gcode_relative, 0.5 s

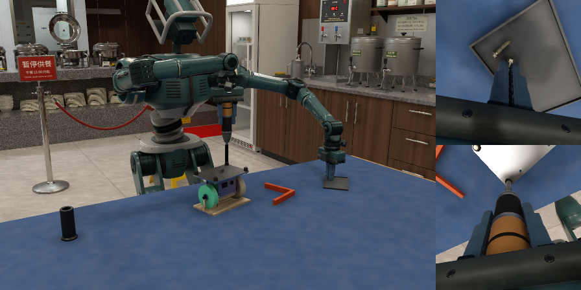R 365 36 286, 0 0 -100, -26 -97 0, 37. L 442 484 15, 0 0 -100, 100 -2 0, 3. Base. Camera 1632 -723 590, -84 48 -26, 50 87 -1

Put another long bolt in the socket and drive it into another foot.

T1 G91 G1 X0.1 Y-0.3 Z3.8 A0.0 B0.0 C0.0 S31.1
T2 G91 G1 X3.7 Y-2.4 Z8.4 A-0.8 B-0.4 C-1.8 S3.3
